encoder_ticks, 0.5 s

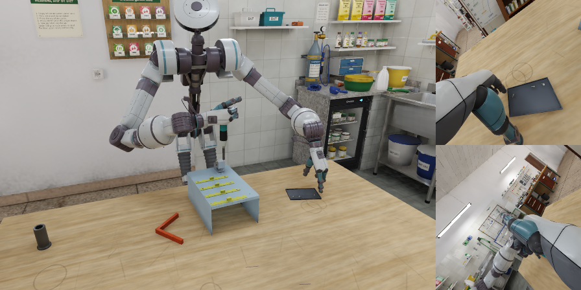R joints 42 33 -29 110 116 -51 28, 564 24 412, -55 84 1, 84 54 4, 0, tips 84 118 98, 32 50 83, 7 50 84. L joints 42 46 -31 91 41 -70 24, 709 382 56, -19 0 -98, -98 -1 19, 75, tips 21 7 153, 21 -123 155, 8 -55 93. Torso joints 530. Base. Camera 1755 -470 752, -88 30 -37, 33 94 -1
2525,2427,1720,3299,3373,1466,2370,0,84,118,98,32,50,83,7,50,84,2528,2573,1692,3089,2520,1249,2321,75,21,7,153,21,-123,155,8,-55,93,530,0,0,2048

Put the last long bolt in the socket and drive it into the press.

2484,2357,1796,3294,3304,1392,2405,0,83,118,98,32,53,77,8,52,76,2528,2572,1691,3086,2520,1250,2320,75,22,7,153,22,-123,155,8,-55,93,531,0,0,2048
